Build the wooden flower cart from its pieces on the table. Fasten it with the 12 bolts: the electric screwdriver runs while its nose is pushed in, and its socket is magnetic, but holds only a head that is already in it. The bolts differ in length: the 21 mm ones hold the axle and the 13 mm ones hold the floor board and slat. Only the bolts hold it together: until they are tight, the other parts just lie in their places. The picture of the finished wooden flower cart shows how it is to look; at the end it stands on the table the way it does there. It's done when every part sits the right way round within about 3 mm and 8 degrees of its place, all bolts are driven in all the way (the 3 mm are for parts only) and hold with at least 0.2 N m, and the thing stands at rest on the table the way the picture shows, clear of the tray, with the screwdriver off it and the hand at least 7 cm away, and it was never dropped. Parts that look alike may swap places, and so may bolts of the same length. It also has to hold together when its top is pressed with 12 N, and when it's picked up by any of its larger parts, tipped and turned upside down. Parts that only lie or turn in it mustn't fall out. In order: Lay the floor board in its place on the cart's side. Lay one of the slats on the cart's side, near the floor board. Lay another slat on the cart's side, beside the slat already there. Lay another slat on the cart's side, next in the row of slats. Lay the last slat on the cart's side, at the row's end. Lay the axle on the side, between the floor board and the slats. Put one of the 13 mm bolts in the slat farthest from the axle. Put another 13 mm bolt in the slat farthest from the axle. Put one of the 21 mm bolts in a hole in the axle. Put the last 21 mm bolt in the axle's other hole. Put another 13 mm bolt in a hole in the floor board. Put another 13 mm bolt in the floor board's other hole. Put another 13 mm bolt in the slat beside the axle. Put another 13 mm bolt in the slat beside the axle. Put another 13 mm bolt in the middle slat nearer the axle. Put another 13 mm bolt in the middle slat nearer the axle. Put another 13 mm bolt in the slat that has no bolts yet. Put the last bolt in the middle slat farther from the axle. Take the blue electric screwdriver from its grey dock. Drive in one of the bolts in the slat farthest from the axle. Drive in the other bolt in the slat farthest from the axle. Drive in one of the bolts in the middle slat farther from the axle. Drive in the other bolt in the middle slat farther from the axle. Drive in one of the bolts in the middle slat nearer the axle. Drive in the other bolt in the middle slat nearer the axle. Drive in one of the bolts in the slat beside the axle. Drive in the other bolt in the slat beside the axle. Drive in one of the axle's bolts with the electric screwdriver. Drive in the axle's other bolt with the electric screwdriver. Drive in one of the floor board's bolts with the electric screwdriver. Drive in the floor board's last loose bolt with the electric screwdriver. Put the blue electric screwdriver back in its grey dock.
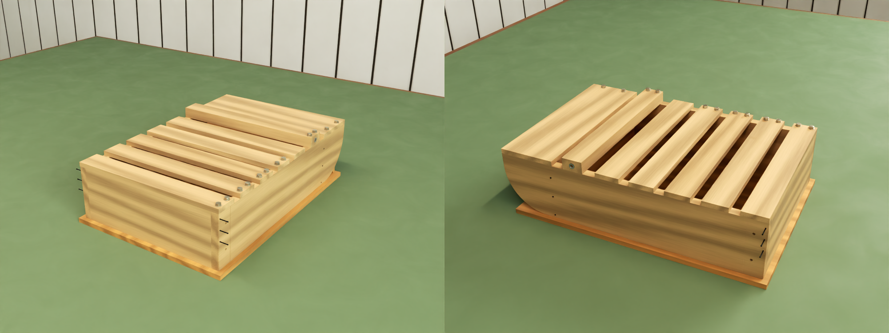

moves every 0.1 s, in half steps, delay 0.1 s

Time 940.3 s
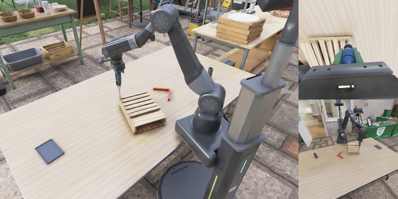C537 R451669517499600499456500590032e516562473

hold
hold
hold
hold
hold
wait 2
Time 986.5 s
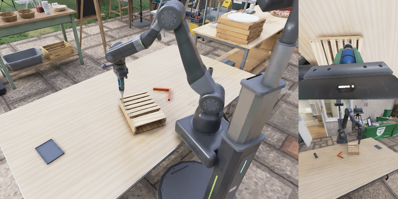C537 R457669502500600500456500590032e522556465

hold
hold
hold
hold
hold
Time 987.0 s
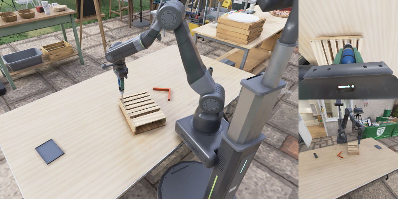C537 R457669502500600500456500590032e522556465

hold
hold
hold
hold
hold
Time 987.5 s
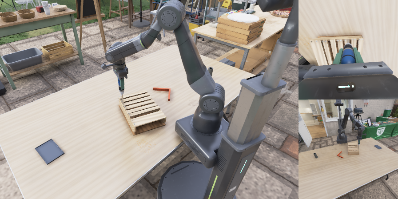C537 R457669502500600500456500590032e522556465

hold
hold
hold
hold
hold
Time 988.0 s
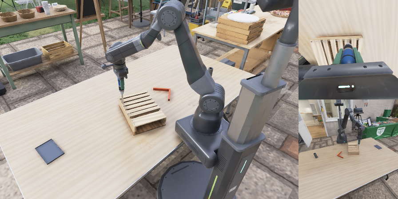C537 R457669502500600500456500590032e522556465

hold
hold
hold
hold
hold
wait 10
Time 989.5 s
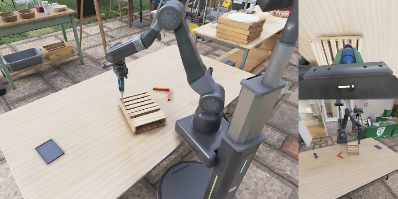C537 R457669502500600500456500590032e522556465

hold
hold
hold
hold
hold
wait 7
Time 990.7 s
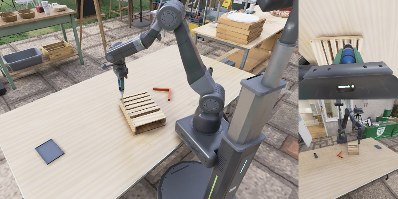C537 R457669502500600500456500590032e522556465

hold
hold
hold
hold
hold
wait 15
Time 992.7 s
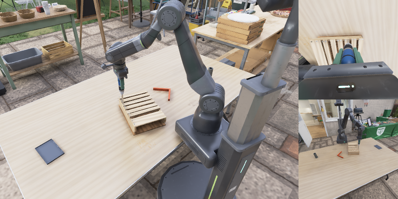C537 R457669502500600500456500590032e522556465

hold
hold
hold
hold
hold
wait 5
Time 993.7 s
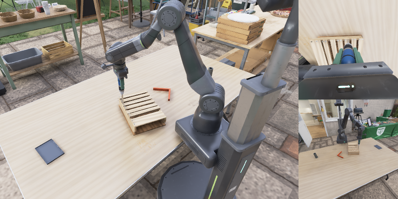C537 R457669502500600500456500590032e522556465

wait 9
R502504499
R502500499
R503492498
R503482498
R506480491
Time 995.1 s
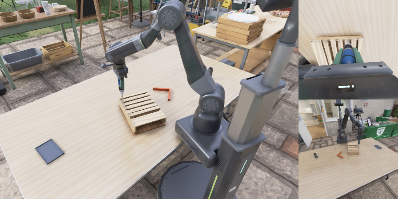C537 R457668502499600500456500590032e523556465

R510480483
R510488480
R509494486
R507498492
R505502496
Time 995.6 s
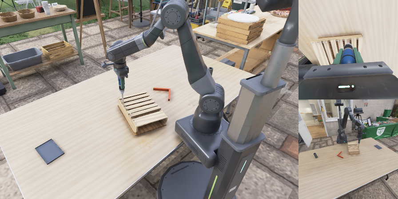C537 R458666499498600499456500590032e525554463

R506502498
R504502499
hold
hold
hold
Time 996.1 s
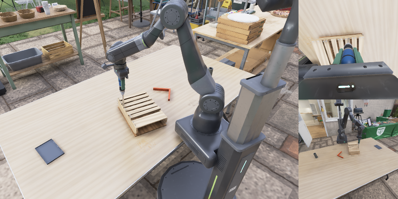C537 R459667499499600499456501590032e525554463

hold
hold
hold
hold
hold
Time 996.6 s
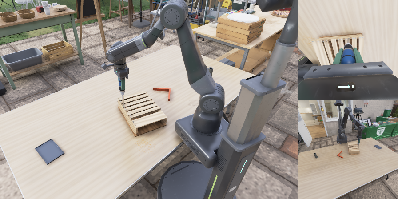C537 R459667499499600499456501590032e525554463

hold
hold
hold
hold
hold
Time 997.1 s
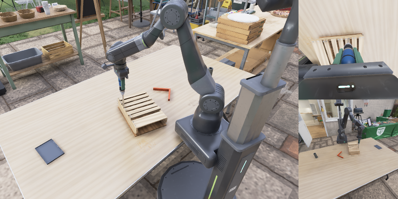C537 R459667499499600499456501590032e525554463

hold
hold
hold
hold
hold
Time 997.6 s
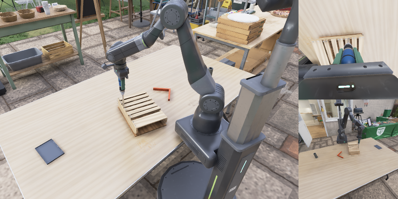C537 R459667499499600499456501590032e525554463

hold
hold
hold
hold
hold
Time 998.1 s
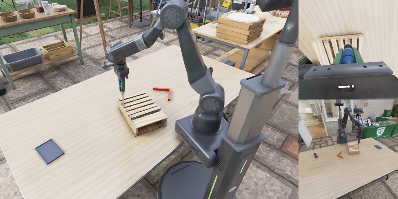C537 R459667499499600499456501590032e525554463

hold
hold
hold
hold
hold
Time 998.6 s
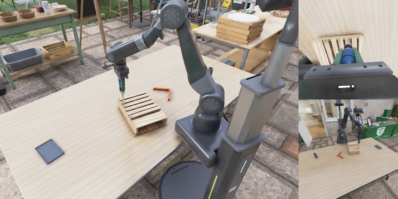C537 R459667499499600499456501590032e525554463

hold
hold
hold
hold
R502494499
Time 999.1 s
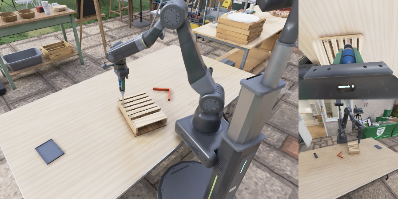C537 R459667499499600499456501590032e525554463

R503490498
R503490498
R503492498
hold
R502498496
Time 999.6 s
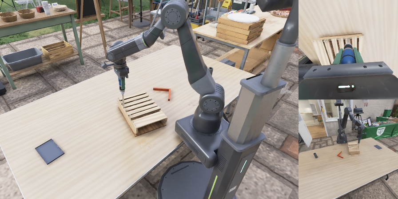C537 R459666498499600499456501590032e525554462

hold
R503502500
hold
R503500500
hold
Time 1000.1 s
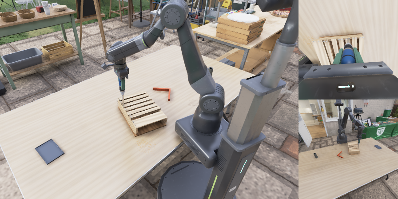C537 R459667498499600499456501590032e525554462

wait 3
R503498500
R503502500
R502506499
R502508499
R502510499
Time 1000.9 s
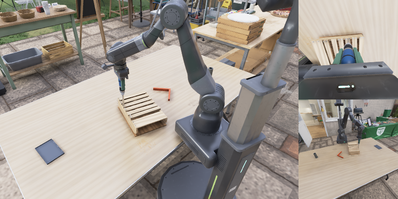C537 R459668498499600499456500590032e525554463

hold
hold
R506506501
hold
hold
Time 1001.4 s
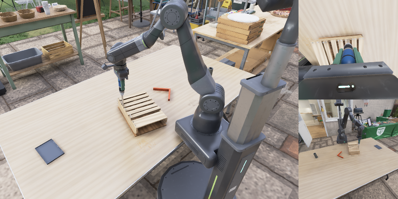C537 R458668498498600499456500590032e524554463

R506508498
hold
hold
R509508498
hold
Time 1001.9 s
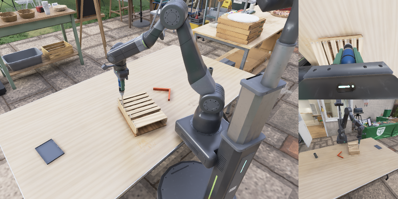C537 R458669499497600500456499590032e524554463

hold
R509508498
hold
R508508497
R508508497
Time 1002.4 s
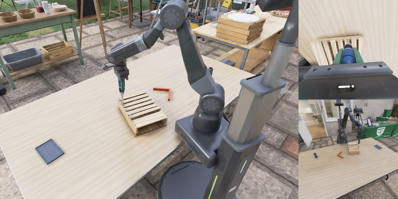C537 R458669499497600500456499590032e524554463

hold
hold
R508510497
hold
hold
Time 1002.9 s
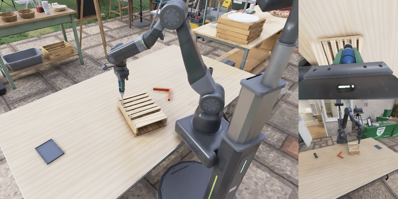C537 R458669499497600500456499590032e524554463

hold
hold
hold
hold
hold
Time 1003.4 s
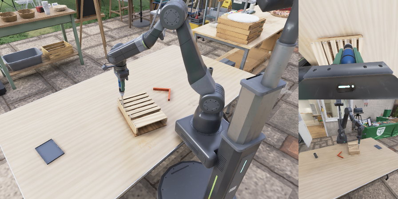C537 R458669499497600500456499590032e524554463

hold
R509510498
hold
hold
hold
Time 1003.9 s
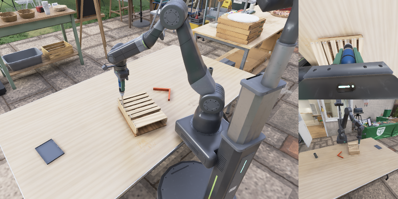C537 R458669499497600500456499590032e524554463

hold
R508508497
hold
R508510497
hold
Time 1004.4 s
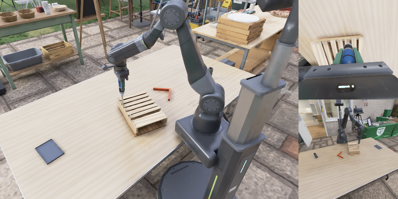C537 R458669499497600500456499590032e524554463

hold
hold
hold
hold
R508508497
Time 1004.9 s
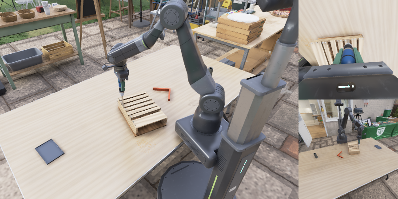C537 R458669499497600500456499590032e524554463

hold
hold
R509510498
hold
hold
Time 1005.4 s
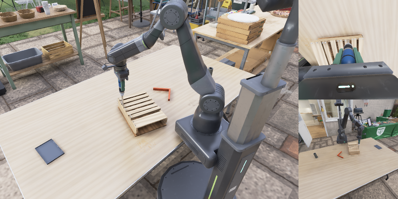C537 R458669499497600500456499590032e524554463

hold
hold
hold
hold
hold
